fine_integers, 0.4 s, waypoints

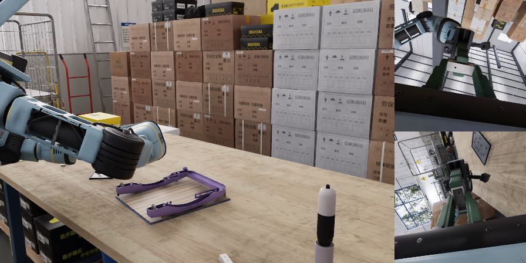R 479 -100 193, 8 96 -27, -3 -26 -96, 20. L 480 -81 189, -8 -96 26, 100 -8 0, 46. Base. Camera -189 -1209 514, 67 71 -22, 72 -69 -2
47909,-9978,19269,-18387,815,-554,1992,48032,-8148,18860,10612,9790,-13924,4633,0,0,0

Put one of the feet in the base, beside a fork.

47910,-10021,19288,-18399,881,-646,1630,48000,-8183,18874,10607,9796,-13929,6133,0,0,0
